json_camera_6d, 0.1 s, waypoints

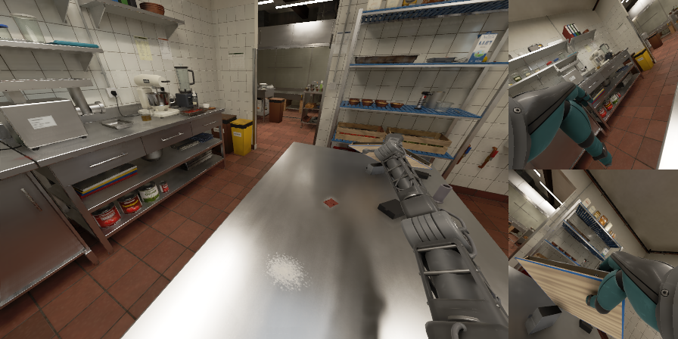R 662 -104 838, 52 32 79, 41 -91 9, 19, tips 13 31 123, 21 66 127, 3 65 127, -13 62 123. L -460 381 251, -21 52 83, 35 83 -43, 96, tips 15 12 123, 22 -106 124, 4 -106 125, -12 -107 122. Base. Head -46 30. Camera 1321, 0 -86 -50
{"right": {"position": [0.662, -0.104, 0.838], "rotation": [-0.746, -0.277, 0.606, 0.412, -0.906, 0.094], "gripper": 0.019, "thumb": [0.013, 0.031, 0.123], "index": [0.021, 0.066, 0.127], "middle": [0.003, 0.065, 0.127], "ring": [-0.013, 0.062, 0.123]}, "left": {"position": [-0.460, 0.381, 0.251], "rotation": [0.911, -0.198, 0.361, 0.351, 0.832, -0.430], "gripper": 0.096, "thumb": [0.015, 0.012, 0.123], "index": [0.022, -0.106, 0.124], "middle": [0.004, -0.106, 0.125], "ring": [-0.012, -0.107, 0.122]}, "base": [0.000, 0.000, 0.000], "head": [-0.795, 0.529]}

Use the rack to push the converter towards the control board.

{"right": {"position": [0.641, -0.114, 0.836], "rotation": [-0.766, -0.281, 0.578, 0.426, -0.895, 0.129], "gripper": 0.004, "thumb": [0.013, 0.067, 0.104], "index": [0.019, 0.031, 0.111], "middle": [0.005, 0.047, 0.120], "ring": [-0.012, 0.053, 0.120]}, "left": {"position": [-0.462, 0.381, 0.251], "rotation": [0.912, -0.197, 0.361, 0.350, 0.832, -0.430], "gripper": 0.096, "thumb": [0.015, 0.012, 0.123], "index": [0.022, -0.105, 0.124], "middle": [0.004, -0.106, 0.125], "ring": [-0.013, -0.106, 0.122]}, "base": [-0.001, 0.000, 0.000], "head": [-0.795, 0.529]}
